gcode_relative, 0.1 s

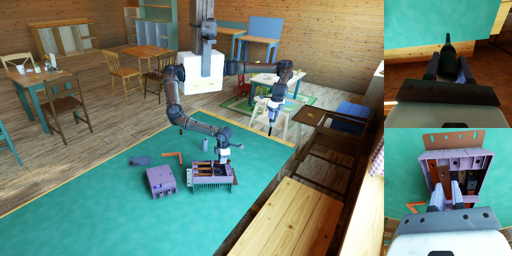R 651 -102 178, 1 2 -100, 99 -16 1, 18. L 542 285 346, 0 0 -100, -23 97 0, 37. Base. Camera 1557 -602 1024, -80 28 -53, 32 95 0

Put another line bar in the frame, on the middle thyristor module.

T1 G91 G1 X3.1 Y-0.2 Z-8.3 A0.3 B0.5 C-1.5 S0.0
T2 G91 G1 X0.0 Y0.0 Z0.0 A0.0 B0.0 C0.0 S0.5
